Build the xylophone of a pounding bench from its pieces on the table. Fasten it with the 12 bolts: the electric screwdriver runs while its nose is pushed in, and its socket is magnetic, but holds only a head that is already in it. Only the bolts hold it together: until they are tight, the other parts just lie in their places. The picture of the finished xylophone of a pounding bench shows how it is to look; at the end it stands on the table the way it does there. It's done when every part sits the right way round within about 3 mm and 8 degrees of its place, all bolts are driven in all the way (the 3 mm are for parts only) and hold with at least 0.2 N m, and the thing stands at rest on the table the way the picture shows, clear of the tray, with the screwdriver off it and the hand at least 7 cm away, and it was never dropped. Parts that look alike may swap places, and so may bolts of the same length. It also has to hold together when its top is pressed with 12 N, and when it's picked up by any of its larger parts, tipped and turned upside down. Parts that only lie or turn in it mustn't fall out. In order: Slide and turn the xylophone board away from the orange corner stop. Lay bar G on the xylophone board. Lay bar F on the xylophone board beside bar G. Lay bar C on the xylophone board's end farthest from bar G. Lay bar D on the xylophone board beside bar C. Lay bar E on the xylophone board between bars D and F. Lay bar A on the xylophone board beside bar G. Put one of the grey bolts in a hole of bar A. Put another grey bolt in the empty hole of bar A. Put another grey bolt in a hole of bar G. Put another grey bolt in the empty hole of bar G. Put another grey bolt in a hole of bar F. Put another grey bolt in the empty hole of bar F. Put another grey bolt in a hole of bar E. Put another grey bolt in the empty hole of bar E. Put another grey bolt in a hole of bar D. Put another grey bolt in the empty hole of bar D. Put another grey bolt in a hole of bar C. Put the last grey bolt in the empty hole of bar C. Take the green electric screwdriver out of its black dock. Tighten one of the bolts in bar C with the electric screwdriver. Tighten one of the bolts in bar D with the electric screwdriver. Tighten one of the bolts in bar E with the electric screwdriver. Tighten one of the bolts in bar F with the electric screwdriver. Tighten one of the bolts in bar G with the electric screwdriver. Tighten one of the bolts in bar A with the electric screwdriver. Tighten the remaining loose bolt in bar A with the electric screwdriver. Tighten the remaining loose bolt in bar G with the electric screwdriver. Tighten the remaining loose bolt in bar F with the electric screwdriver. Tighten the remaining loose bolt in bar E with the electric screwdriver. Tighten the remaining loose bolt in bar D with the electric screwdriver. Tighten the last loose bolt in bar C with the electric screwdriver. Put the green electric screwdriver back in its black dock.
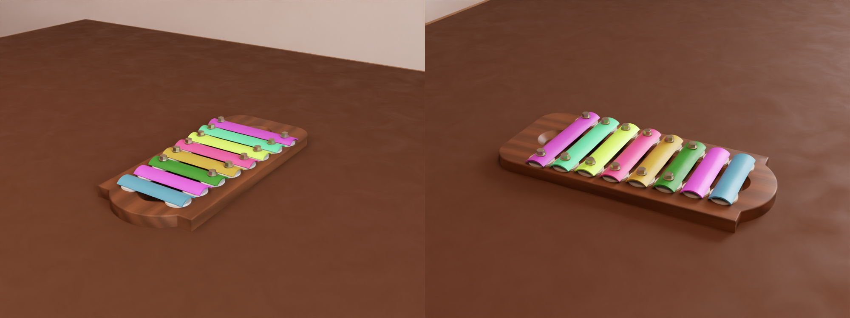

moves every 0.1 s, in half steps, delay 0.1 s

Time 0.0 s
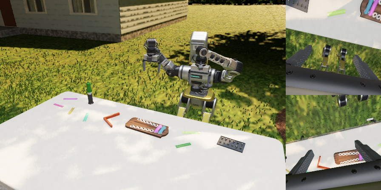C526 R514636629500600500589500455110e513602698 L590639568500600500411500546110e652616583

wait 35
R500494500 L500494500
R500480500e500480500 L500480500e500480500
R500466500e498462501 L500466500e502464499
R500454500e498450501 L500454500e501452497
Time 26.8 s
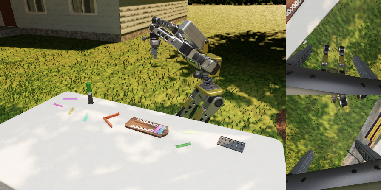C526 R532610752500600500508500400110e587581793 L520613657500600500493500600110e571590617

R489500482500494500500 L506500479500494500500 B494500453
R487500478500494498500 L506500475500494500500 B495501461
R485500476500494500500 L507500473500494500500 B496500470
R482500474500492500500 L507500470500492500500 B497500479
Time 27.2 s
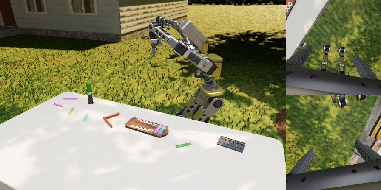C526 R540610760500600500500500400110e599579795 L520613666500600499501501600110e565590620

R480500474500492500500 L506500468500492500500 B498500488
R481500475502492500500 L506500468500492500500 B501500494
R487500479500494500500 L505500474502494500500 B507500493
R494502492500498500500 L500502492 B517500485
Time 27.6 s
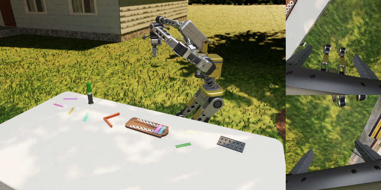C526 R538610758501600500503500400110e597577792 L520613663500600500498500600110e564591616

R504502510500502500500 L495502514500504498500 B527499474
R511502522500506500500 L491502528498506498500 B536499464
R518502526500508500500 L492502532498508500500 B544498456
R519500522500508500500 L495500528500508500500 B551498449
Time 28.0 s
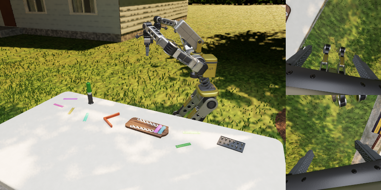C526 R533610771500600500489500401110e596578798 L502613679500600499512501599110e541591628

R517500519500508500500 L495500524500506500500e497492520 B556497444
R516502514500506498500 L498502522500506500500 B561497439
R514500512500504500500 L501502520500506500500 B565496435
R510500510500504500500 L499502516500504500500 B567496433
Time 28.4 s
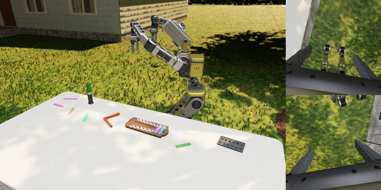C526 R527610791500600500466500406110e593579806 L476613709500600500535500594110e504590652

R508500508 L499500513500502500500 B567496433
R507500502 B566496434
R502500499 B564496437
R497500499 L500500496 B560496440
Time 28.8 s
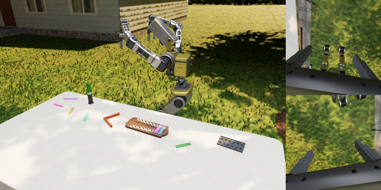C526 R521610813500600500447500415110e589580814 L454613744500600499554500584110e470590682

R492500497500498500500 L498500492500498500500 B555497445
R488498495500496500500 L498498488500496500500 B548498451
R483498494500496500500 L494498482501494502500 B541498459
R480500494500494500500 L492498477501494502500 B533499467
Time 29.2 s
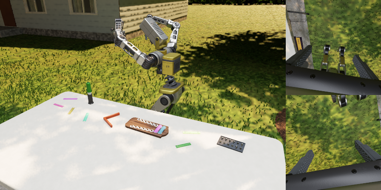C526 R516610830500600500436500423110e584579820 L441613769500600499564500577110e447590705

R477500494500492500500 L490498475500494500500 B524499476
R474498492500492500500 L487498472500492500500 B514500485
R471498492500492500500 L488498471500492500500 B506500495
R469498489501492502500 L487500467500492500500 B503500504
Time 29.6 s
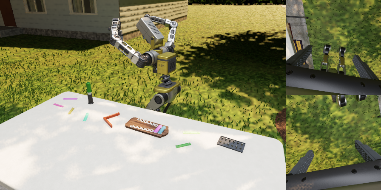C526 R510610834501600499437500422110e578577822 L435613773500600499564501577110e438590710

R467500490501492502500 L486500468502492499500 B505500512
R468502491500492500500 L487500472502492499500 B510500519
R471502491500494500500 L488500477500492500500 B515501526
R474500491500494500500 L490500475500494500500e497496475 B519501533
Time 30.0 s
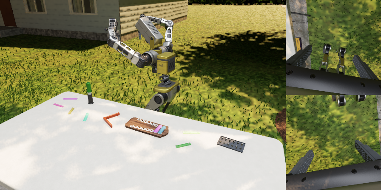C526 R494610832500600500446500416110e563575825 L427613763500600500554500584110e433591700

R474500491500494500500 L490500475500494500500 B522501540
R477500491500494500500 L492502477499494498500 B525501547
R479500492500494500500 L494502478499494498500 B528501552
R481500490500494500500 L496500480500494500500 B531501558
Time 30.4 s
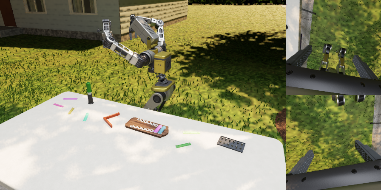C526 R465610828500600500463500407110e535574832 L412613748500600500538500593110e428591686

R481500489500494500500 L496498479500494500500 B534502563
R482500488500494500500 L498500481500496500500e503494481 B536503568
R485500489500496500500 L497502482500496500500 B538503572
R490500488500498500500e485504500 L501500483500496500500 B540503575
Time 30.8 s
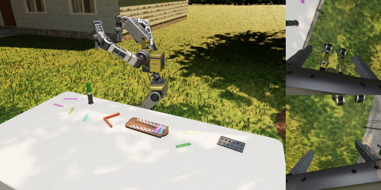C526 R428610816501600500487500401110e495573835 L396613725500600500514500599110e425591668

R492500492500496500500 L501500487500496500500 B542503578
R491500494e488508502 L500500490 B543503580
R495500493 L503500492500498500500 B543503581
R498500494500498500500 L504500494 B543503582
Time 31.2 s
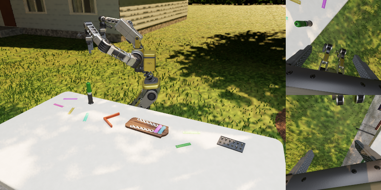C526 R390610794501600500513500401110e450575830 L383613697500600500487500599110e426591649

R498500494e494504502 L502498496 B544503582
L500500496 B544503581
B543503580
R502500502 L500500500 B541503578
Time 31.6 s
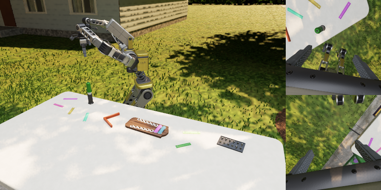C526 R357610759501600500541500409110e408575814 L378613665500600500460500592110e431591633

R503498505500502502500 L499498504 B540503575
R504498508e511496506 L496500507498502499500 B538503572
R503500510500502500500 L493500508 B536503568
R503500512500504500500e510494507 L492500508500504500500 B534502564
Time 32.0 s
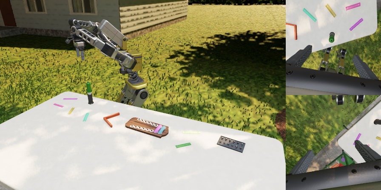C526 R341610733500600500557500418110e377575792 L378613644500600499444501583110e438591621

R502500514500504500500 L491500509 B531501559
R502500517500504500500 L489500512500504500500 B528501553
R502500520500506500500 L487500513500506500500 B525501546
R500500522500506500500 L484500513500506500500 B522501540
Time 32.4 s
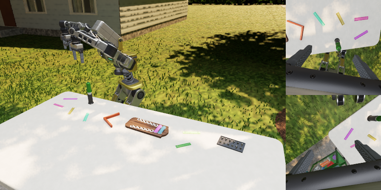C526 R331610710500600500567500426110e358575774 L379613627500600500434500575110e442591614

R499500522500506500500 L483500513500506500500 B518501534
R500498523500506500500e508498519 L482498514500506500500 B514500527
R500498526500506500500 L483498514500506500500 B510500519
R496500529500506500500 L480500517500506500500 B506500512
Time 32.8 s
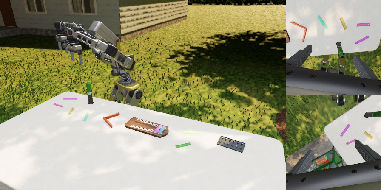C526 R326610701500600500570500428110e349575767 L378613620500600500431500572110e442590612

R496500526500506500500 L478500516500506500500
R497500524500506500500 L480500514500506500500
R498500520 L484500512
R499500513500502500500 L490500508500502500500
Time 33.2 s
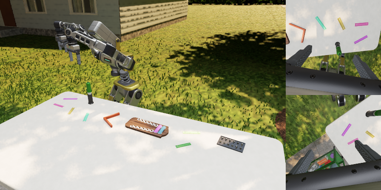C526 R325610705500600500568500426110e349576770 L375613622501600500433500574110e438590614

hold
L500500500
hold
hold
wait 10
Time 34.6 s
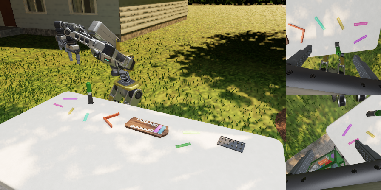C526 R325610706500600500567500426110e349576771 L374613622501600500433500575110e438590614

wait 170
L501502499
L504508496500496500500
L511522488500488500500e522498487
L528548469500474500500e553496477
L547570454500460500500e575506465
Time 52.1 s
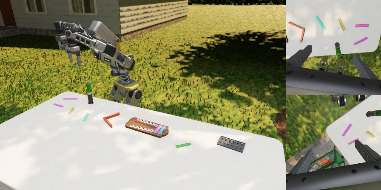C526 R325610706501600500567500426110e349576771 L377619619501600500426501567110e444590611

L557584449500452500500
L558590450500448500486
L560590451500448500500
L560584451501448501500e572536473
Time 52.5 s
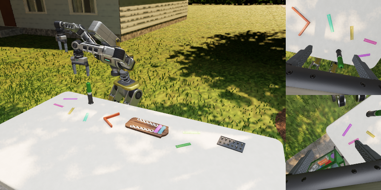C526 R325610706501600500567500426110e349576771 L390638608500600500406500534096e460597602

L558580450501446501500
L558576450500446500500
L560574449501448499500
L562572449501448499500
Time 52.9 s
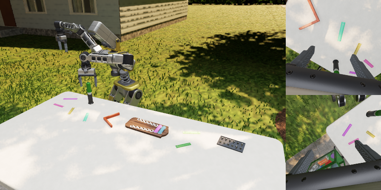C526 R325610706501600500567500426110e349576771 L403655597500600501400500494096e475606598

L564570453499448499500
L564568455499446499500e561534501
L563564457500446500500
L562560458500448500500
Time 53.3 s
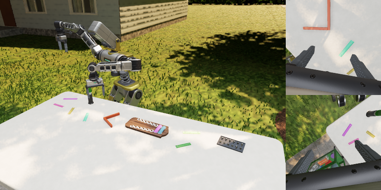C526 R325610706501600500567500426110e349576771 L417671587500600501411500454096e488614598

L563558463500448500500
L565554464500448500500
L567550461499448499500
L569546460499446499500
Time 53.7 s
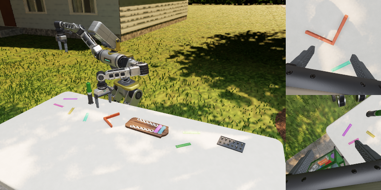C526 R325610706501600500567500426110e349576771 L432683578500600501436500423096e500622600

L570544464500446500500
L572540465500448500500
L573536466500448500500
L575534468500448500500
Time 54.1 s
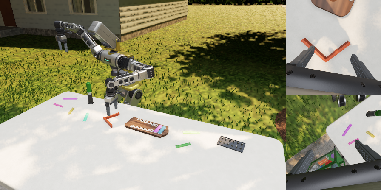C526 R325610706501600500567500426110e349576771 L447692571499600501473500404096e510629605

L576532472499446499500
L578530473499446499500
L575526473500448500500
L575522476500448500500
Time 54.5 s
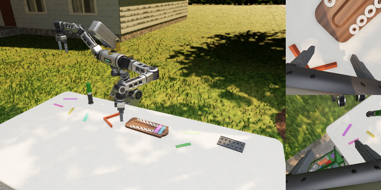C526 R325610706501600500567500426110e349576771 L464698565499600500514500401096e518634612

L575516479500448500500
L575514479500448500500
L575514479499448499500
L577512477499446499500
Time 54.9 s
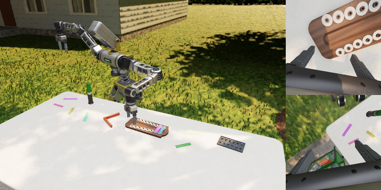C526 R325610706501600500567500426110e349576771 L481702560499600500552500414096e524637617

L577510480500446500500
L577508483500448500500e514516518
L571504483500454500500
L559502486500462500500
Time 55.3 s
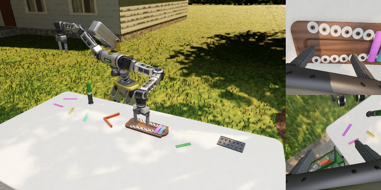C526 R325610706500600500567500426110e349577771 L497704556499600500581501441096e527639621

L539506492501476499500
L518512498500488497500
L506512500499496499500
L500510500
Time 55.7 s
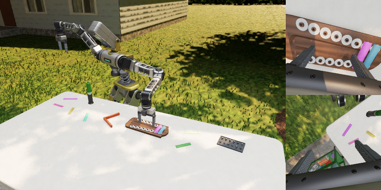C526 R325610706500600500567500426110e349577771 L503706554500600500587500451096e527640622

hold
L500502500
hold
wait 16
L497504500
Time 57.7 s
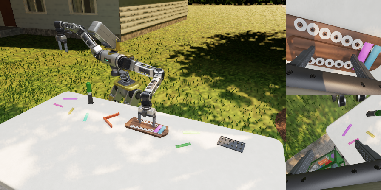C526 R325610706500600500567500426110e349577770 L503706555500600500587500451096e527639622

L496510502
L496514502
L497514503
L499514501
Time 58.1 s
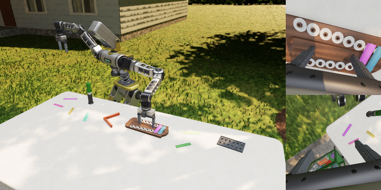C526 R325610706500600500567500426110e349577771 L502709555500600500587500451096e527639621

L500514500
L500512500
L500510500
L500508500
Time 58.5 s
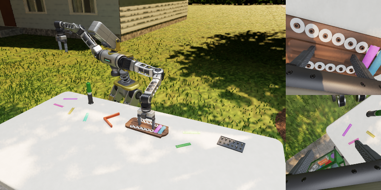C526 R325610706500600500567500426110e349577770 L502711555500600500587500451096e527639621

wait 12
L500508500500502500500
L501508501500504500500
L507508504500512500500
L514506505500520500500
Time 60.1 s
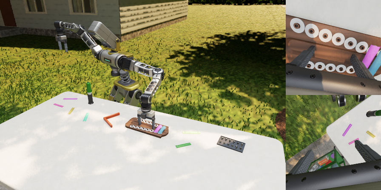C526 R325610706501600500567500426110e349577771 L502711555500600500586500449096e527639621

L523506504500530500500e505510510
Re499498501 L531506504501538499500
L537510504501544499500e506506508
L541512505501548496500
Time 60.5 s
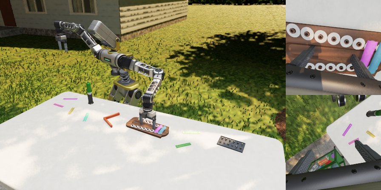C526 R325610706501600500567500426110e349576771 L505710555498600499573501432096e528641623

L543516503501550496500
L538516497501548499500
L537516498500548500500
L537516501499548499500
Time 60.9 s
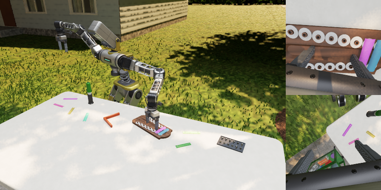C526 R325610706501600500567500426110e349576771 L514710556499600500547501412096e529640624

L536516502500550497500e505508507
L537516501500548497500
L538516499500546497500
L534516498499542499500
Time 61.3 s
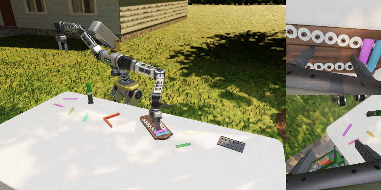C526 R325610706501600500567500426110e349576771 L521710556499600500514500401096e530641626

L527516497499534499500
L521516497499526499500
L515516498499516499500
L513516498499508499500
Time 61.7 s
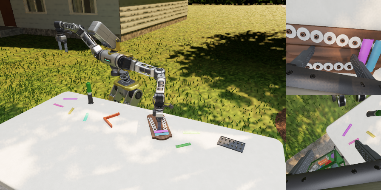C526 R325610706501600500567500426110e349576771 L525710556499600500492500400096e530641626

hold
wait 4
L510516498500506497500
hold
hold
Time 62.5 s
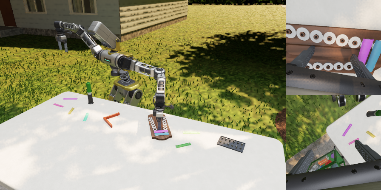C526 R325610706501600500567500426110e349576771 L525710556498600501492501400096e530641626

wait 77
L511510499
L511502499
L511492499e505506507
Re500498500 L506482500499504499500
L500476500e502502507
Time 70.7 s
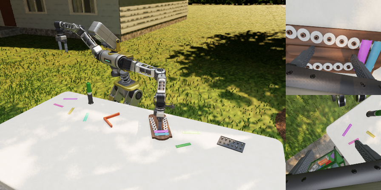C526 R325610705501600501567500426110e349577770 L527708556500600501490501401096e531641626

L497472500
L494470500500502500500
L485466505500504500500
L458478516500510500500
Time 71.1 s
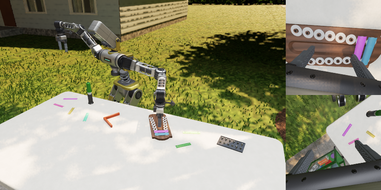C526 R325610706500600500567500426110e349576771 L525701556499600500488500401096e531641628

L433494526500518500500
L411502533500522500500e506506511
L399504538500524500460
L397504537500526500460
